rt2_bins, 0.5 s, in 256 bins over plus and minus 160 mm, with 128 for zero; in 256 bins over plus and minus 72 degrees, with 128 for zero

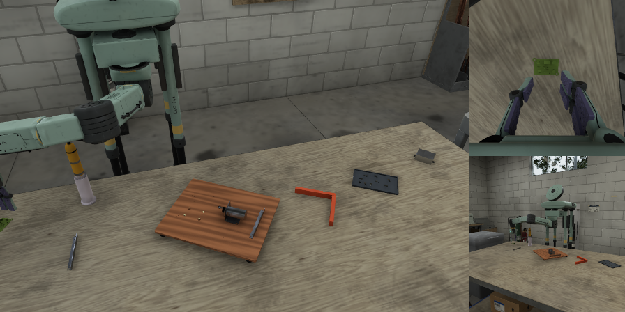R 487 -441 55, 0 1 -100, -91 41 1, 50. Base. Camera 1391 34 779, -78 22 -58, 28 96 -1

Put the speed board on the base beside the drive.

0 122 113 104 128 128 128 149 128 128 128
